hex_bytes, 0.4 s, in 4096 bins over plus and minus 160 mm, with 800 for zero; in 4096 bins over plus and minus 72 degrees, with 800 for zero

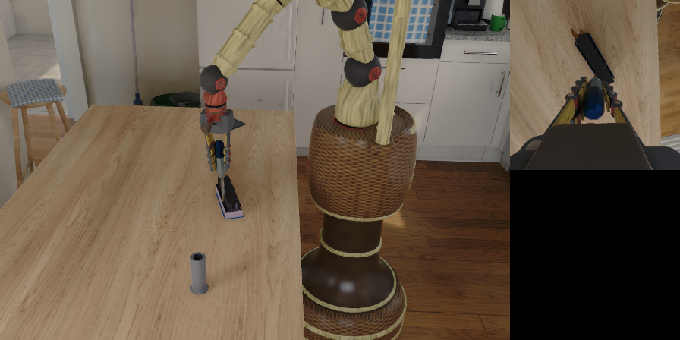R -98 769 1400, 5 100 5, 96 -3 -28, 29. Base. Camera 944, 1 49 87, 100 -1 0

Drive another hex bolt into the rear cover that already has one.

7F381B801800800800E38800800800
